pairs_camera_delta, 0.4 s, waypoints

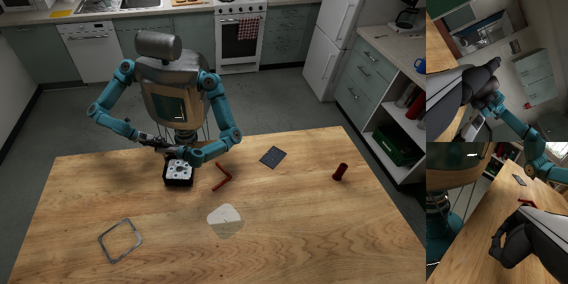R -357 22 1398, -3 51 86, 100 5 0, 0, tips 18 41 106, 19 54 107, 6 45 63. L -264 -40 1126, -52 -80 30, 86 -47 23, 0, tips 65 -96 78, 20 -30 72, 5 -30 63. Base. Camera 1902, -3 -67 -75

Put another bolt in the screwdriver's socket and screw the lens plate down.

R: position x=+1 y=+0 z=+0 rotation rx=+0.0 ry=-0.1 rz=+0.1 thumb thumb_x=+3 thumb_y=+15 thumb_z=-10 index index_x=+4 index_y=-15 index_z=-11 middle middle_x=+0 middle_y=+0 middle_z=+0 | L: position x=+1 y=-1 z=+0 rotation rx=-0.2 ry=+0.0 rz=-0.1 thumb thumb_x=+0 thumb_y=+1 thumb_z=+1 index index_x=+1 index_y=-2 index_z=-7 middle middle_x=+1 middle_y=-4 middle_z=-5 | base forward=+3 left=-31 turn_left=-1.3
